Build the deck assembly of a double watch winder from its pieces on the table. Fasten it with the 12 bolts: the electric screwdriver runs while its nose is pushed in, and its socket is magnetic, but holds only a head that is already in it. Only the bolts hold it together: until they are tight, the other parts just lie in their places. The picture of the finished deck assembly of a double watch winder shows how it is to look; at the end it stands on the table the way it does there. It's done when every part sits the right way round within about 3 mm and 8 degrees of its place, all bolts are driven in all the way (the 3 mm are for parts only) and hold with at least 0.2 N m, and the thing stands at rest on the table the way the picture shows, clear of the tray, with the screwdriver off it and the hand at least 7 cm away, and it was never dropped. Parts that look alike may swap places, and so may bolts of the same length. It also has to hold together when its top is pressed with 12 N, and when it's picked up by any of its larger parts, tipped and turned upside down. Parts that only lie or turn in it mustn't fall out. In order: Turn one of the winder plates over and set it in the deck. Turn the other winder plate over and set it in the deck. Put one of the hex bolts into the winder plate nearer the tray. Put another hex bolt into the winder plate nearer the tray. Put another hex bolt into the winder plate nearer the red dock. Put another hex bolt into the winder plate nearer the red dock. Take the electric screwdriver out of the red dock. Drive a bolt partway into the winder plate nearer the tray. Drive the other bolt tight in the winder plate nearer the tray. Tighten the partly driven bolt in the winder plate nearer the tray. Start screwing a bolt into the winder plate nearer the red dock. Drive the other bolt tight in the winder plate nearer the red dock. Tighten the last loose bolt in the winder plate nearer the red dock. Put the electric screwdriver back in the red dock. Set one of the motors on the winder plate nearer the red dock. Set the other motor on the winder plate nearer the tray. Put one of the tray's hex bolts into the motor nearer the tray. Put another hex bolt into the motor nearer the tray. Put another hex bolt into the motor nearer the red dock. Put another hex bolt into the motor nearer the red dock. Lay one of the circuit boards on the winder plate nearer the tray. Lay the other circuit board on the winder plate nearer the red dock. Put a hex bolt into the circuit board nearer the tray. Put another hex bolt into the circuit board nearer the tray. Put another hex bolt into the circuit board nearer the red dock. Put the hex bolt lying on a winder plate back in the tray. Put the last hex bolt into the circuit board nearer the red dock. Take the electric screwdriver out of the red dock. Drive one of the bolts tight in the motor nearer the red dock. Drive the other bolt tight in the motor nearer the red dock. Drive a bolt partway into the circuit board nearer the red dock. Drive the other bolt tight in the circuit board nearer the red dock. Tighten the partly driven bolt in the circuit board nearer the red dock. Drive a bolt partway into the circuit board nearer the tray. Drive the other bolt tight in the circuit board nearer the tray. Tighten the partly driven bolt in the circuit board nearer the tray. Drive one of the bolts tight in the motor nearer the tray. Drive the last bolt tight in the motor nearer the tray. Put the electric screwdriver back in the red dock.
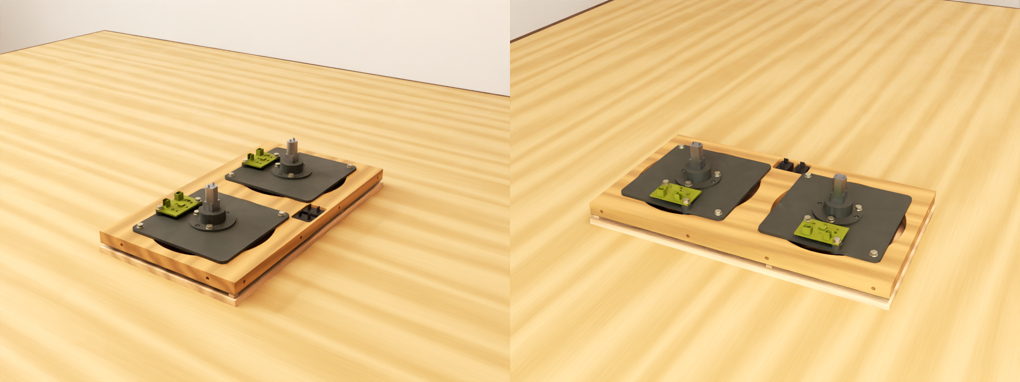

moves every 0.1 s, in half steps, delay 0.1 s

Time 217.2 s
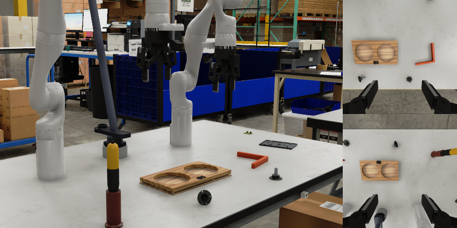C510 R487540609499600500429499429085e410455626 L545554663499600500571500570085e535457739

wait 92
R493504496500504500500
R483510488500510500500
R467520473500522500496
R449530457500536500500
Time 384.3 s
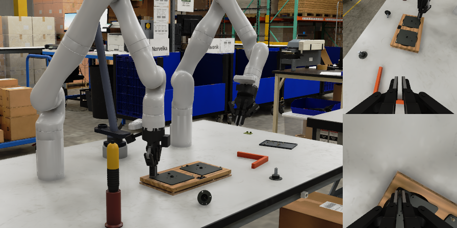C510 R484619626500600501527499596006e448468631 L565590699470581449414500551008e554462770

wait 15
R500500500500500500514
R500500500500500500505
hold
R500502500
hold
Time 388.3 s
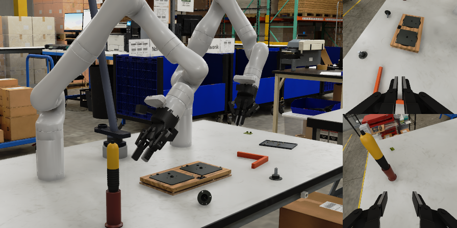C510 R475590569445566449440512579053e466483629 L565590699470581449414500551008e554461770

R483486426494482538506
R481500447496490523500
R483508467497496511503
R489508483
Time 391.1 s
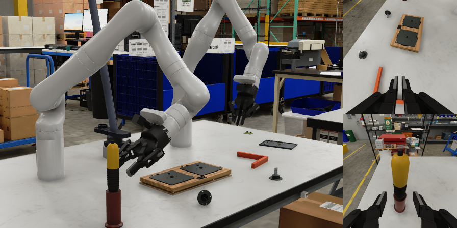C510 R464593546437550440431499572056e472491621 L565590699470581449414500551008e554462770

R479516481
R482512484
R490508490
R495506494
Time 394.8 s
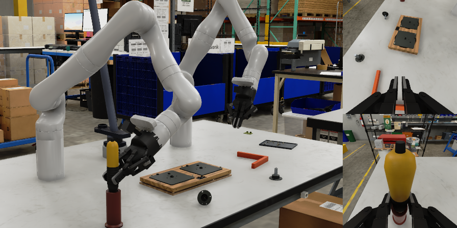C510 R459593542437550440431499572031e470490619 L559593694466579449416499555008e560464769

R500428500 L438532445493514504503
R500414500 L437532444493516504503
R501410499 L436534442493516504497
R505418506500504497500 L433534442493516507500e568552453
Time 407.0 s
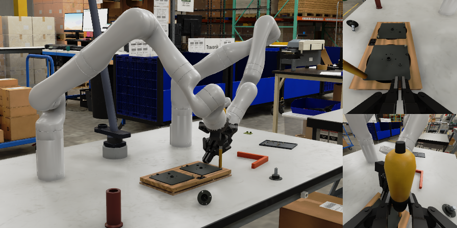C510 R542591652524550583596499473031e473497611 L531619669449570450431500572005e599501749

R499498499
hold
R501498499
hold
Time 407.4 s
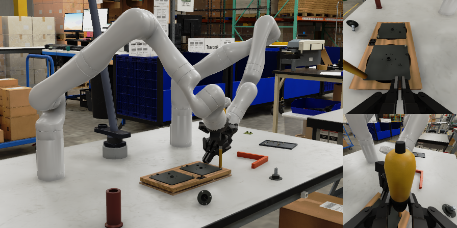C510 R542591652524549584596499473031e473497611 L531619669449570450431500572005e599501749

hold
hold
hold
R501498501
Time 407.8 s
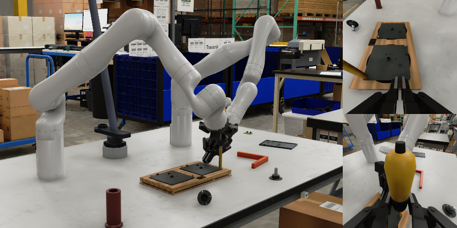C510 R542591652524549584596499473031e473497611 L531619669449570450431500572005e599501749

hold
R499500501
hold
R497500500
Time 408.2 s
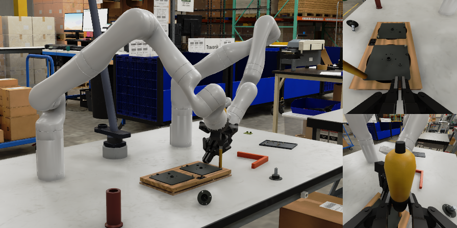C510 R542591652524550583596499473031e473497611 L531619669449570450431500572005e599501749

hold
R499500499
R499500499
hold
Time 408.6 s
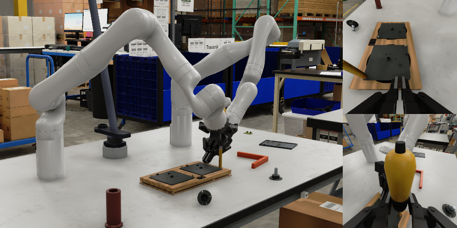C510 R542591652524549584596499473031e473497611 L531619669449570450431500572005e599501749

R500500497
R499502499
R499504499
R499508499
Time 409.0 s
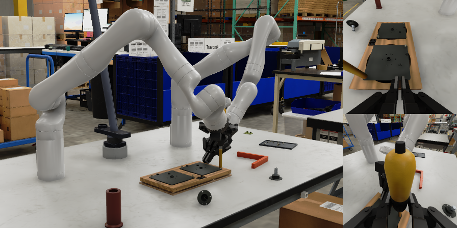C510 R542591652524549584596499473031e473497611 L531619669449570450431500572005e599501749

R499512499
R496516498
R496518498
R496520498
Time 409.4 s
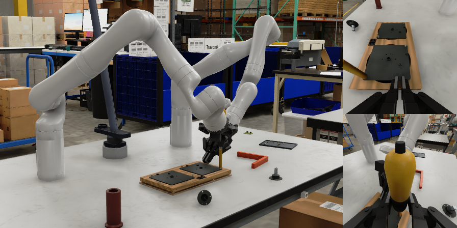C510 R542592652525549584596498473031e473498610 L531619669449570450431500572005e599501749

R497520500
hold
hold
hold
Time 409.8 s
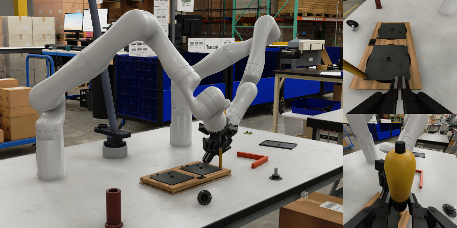C510 R542592652524549584596498473031e473498610 L531619669449570450431500572005e599501749

hold
hold
hold
hold
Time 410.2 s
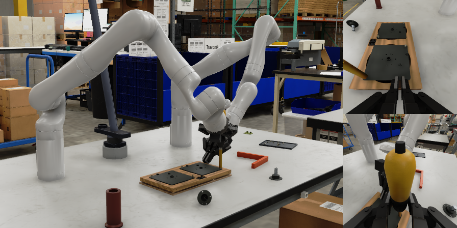C510 R542592652524549584596498473031e473498610 L531619669449570450431500572005e599501749

hold
hold
R497514500
R497506500
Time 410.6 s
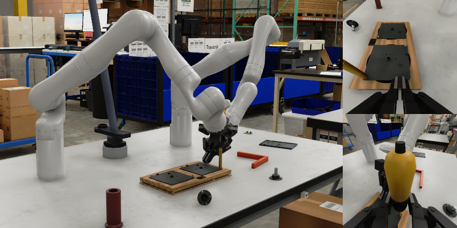C510 R542593652524549584596498473031e473498610 L531619669449570450431500572005e599501749

R500498500
R500496500
R500498500
R500498500
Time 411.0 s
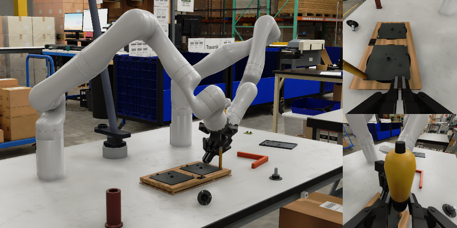C510 R542592652524549584596499473031e473497610 L531619669449570450431500572005e599501749

hold
hold
hold
hold
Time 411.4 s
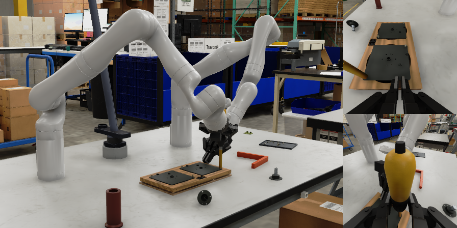C510 R542592652524549584596499473031e473497610 L531619669449570450431500572005e599501749

hold
hold
hold
hold
hold
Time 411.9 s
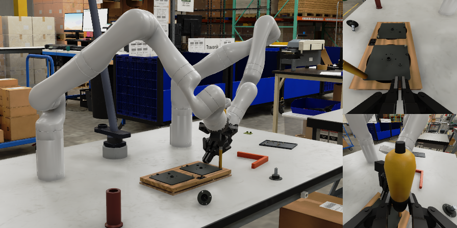C510 R542592652524549584596499473031e473497610 L531619669449570450431500572005e599501749

hold
hold
hold
hold
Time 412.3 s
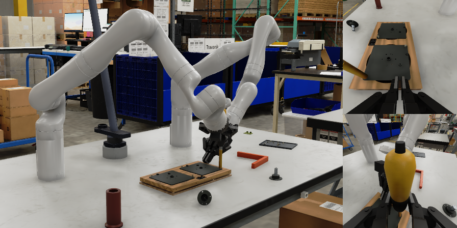C510 R542592652524549584596499473031e473497610 L531619669449570450431500572005e599501749

hold
hold
hold
hold
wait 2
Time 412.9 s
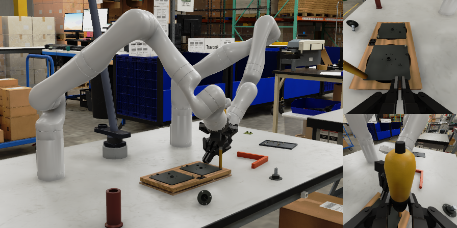C510 R542592652524549584596499473031e473497610 L531619669449570450431500572005e599501749

hold
hold
hold
hold
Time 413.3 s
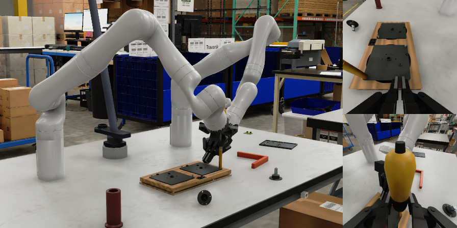C510 R542592652524549584596499473031e473497610 L531619669449570450431500572005e599501749

hold
hold
hold
hold
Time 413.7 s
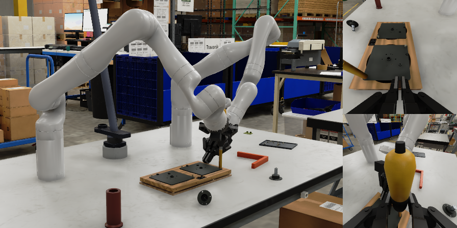C510 R542592652524549584596499473031e473497610 L531619669449570450431500572005e599501749

hold
hold
hold
hold
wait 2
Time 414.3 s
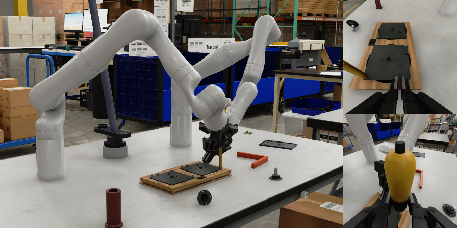C510 R542592652524549584596499473031e473497610 L531619669449570450431500572005e599501749

hold
hold
R500494500
R500488500
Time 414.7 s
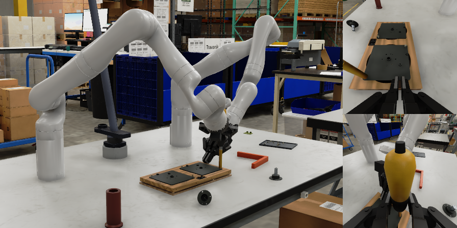C510 R542592652524549584596499473031e473497611 L531619669449570450431500572005e599501749

R499476501
R496466501
R482458501
R467448500
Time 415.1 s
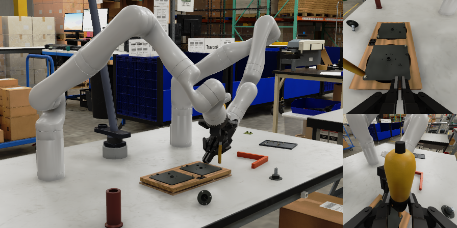C510 R540585653524549584596500473031e470493612 L531619669449570450431500572005e599501749

R445446499 L501510499
R425452499e446440515 L501504499
R412472497 L504490502
R408496498 L507474504
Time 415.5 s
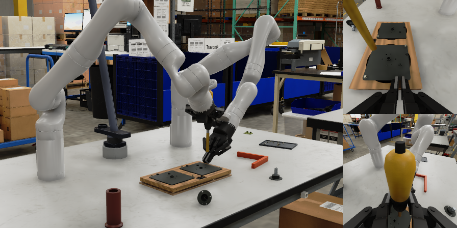C510 R526575652525549583596499472031e459480614 L532618669449570451430500572005e598500749

R412524500 L508458509506498500500
R425540499 L505454512511496503500e427414483
R448540500 L498466510522490506500e408410449
R469534499 L490480507532486511500e397420421
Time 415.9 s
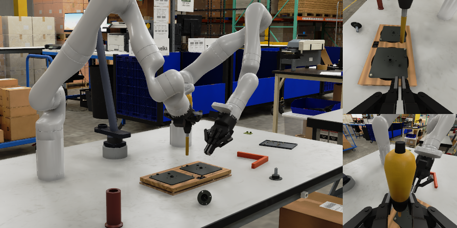C510 R510582652525549584596499472031e454478612 L533610671449574455428492568005e584483745

R485524498 L484486504538482511500e394434410
R493514501 L487490501538482508500e398450417
R499506501 L483494502538482508500e408466422
L484496501537482507500e416478428
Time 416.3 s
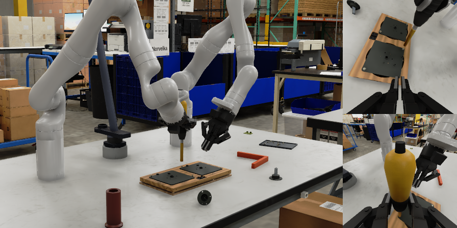C510 R508586652524549584596499473031e456480610 L530607672449580469421469553005e563472728

R500502500 L483496499535482506500e420484435
L484496501535482503500e424488442
L483496502535482503500e428494446
L483498502537482501500e430500445
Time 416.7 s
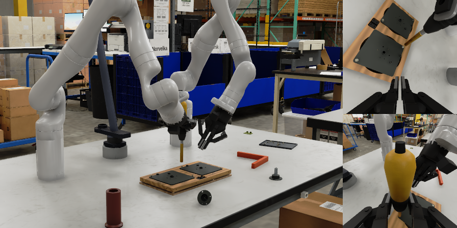C510 R508586653524549584596500473031e456480610 L526606672449584483416455531005e547469716

L482500501538480500500e427506442
L480502499537480498500e430512442
L482512501530484500500
L484524501521488499500e475520458
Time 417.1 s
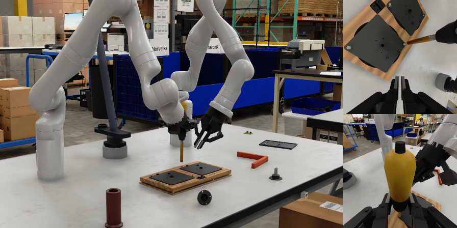C510 R508586653524549584596500473031e456480610 L522607672450587498413450507005e534471705

L489532502513492499500
L489536502
L493530501
L494520503
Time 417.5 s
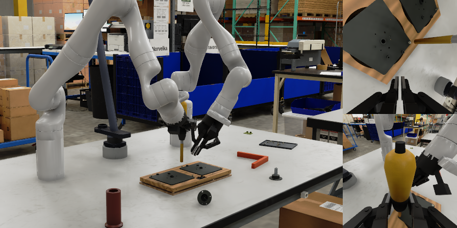C510 R508586653524549584596499473031e456480610 L520614673450587501413450501005e534476699

L499508501
L499504501
hold
hold
hold
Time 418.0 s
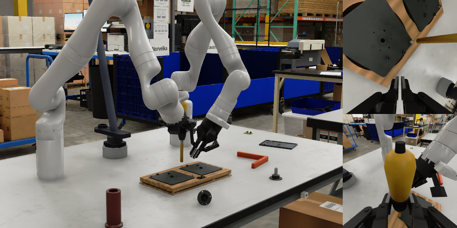C510 R508586653524549584596499473031e456480610 L519615673451587501413451501005e534476698

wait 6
R501500501
R503506506496500501500 L501504499
R504512510491500503500 L503508500
R502512511490500504500 L503512500
R503510509490500504500 L501514499
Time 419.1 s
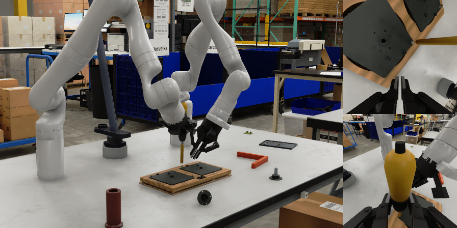C510 R508588654523553582596500473031e456479613 L520616673451587501413451501005e535477697

R503508506 L500514500
R501506504497500500500 L501512501
R500506500 L500510503
R499506501 L499508501
